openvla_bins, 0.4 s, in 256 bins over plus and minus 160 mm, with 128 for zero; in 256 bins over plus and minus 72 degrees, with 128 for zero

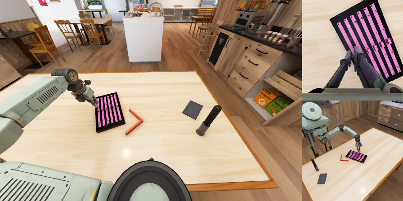R -366 20 653, 3 51 86, 100 5 -7, 6. Base. Head -2 45. Camera 551, 0 -71 -71

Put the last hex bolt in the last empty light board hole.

110 98 172 108 104 99 8 128 128 128 128 128
